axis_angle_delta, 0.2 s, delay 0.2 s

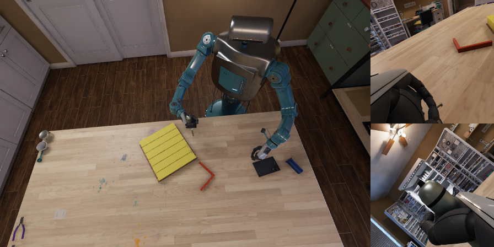R 571 42 253, -44 89 14, 90 43 7, 0, tips 35 64 103, 20 37 68, 6 37 68. L 470 389 52, 9 -40 -91, -96 -27 2, 0, tips 18 -40 106, 19 -53 107, 7 -45 63. Base. Camera 955 301 1157, -32 -32 -89, -62 78 -6

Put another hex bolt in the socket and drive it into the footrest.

right position: -6.7 0.5 1.3; rotation: 0.58 -0.16 0.80 16.8; thumb: 0.0 0.1 -0.1; index: 0.2 0.8 -1.1; middle: 0.0 0.9 -1.1
left position: -2.4 -7.9 0.8; rotation: -0.82 0.15 -0.56 25.5; thumb: 0.1 -0.2 -0.1; index: 0.1 0.3 -0.2; middle: 0.0 0.0 0.0
